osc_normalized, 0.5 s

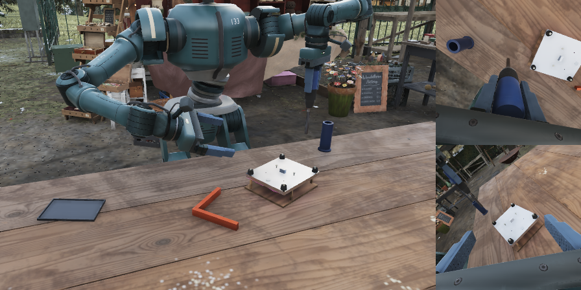R 504 -123 209, 0 95 -31, 94 -11 -32, 110. L 359 224 269, -1 0 -100, 47 -88 -1, 34. Base. Camera 1282 -423 557, -86 31 -41, 34 94 0

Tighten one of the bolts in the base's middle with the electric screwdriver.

[0.000, 0.000, 0.000, 0.000, 0.000, 0.000, -1.00, 0.332, -0.633, -0.043, 0.000, 0.000, 0.000, 1.00, 0.000, 0.000, 0.000]
